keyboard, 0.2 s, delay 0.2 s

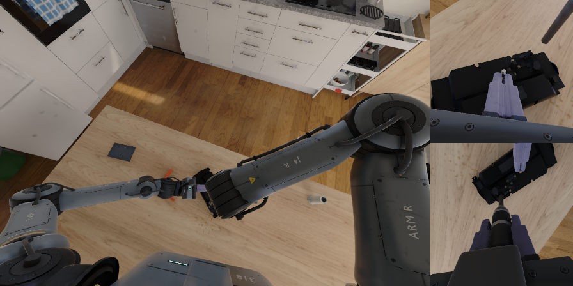R 29 600 10, 0 100 0, -15 0 99, 30. L -46 768 60, 78 63 4, 6 0 -100, 2. Base. Head 10 68. Camera 862, 0 93 38, 100 0 0

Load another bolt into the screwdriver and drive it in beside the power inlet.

R> r1 s1 x29 L> d20 f7 s21 l4
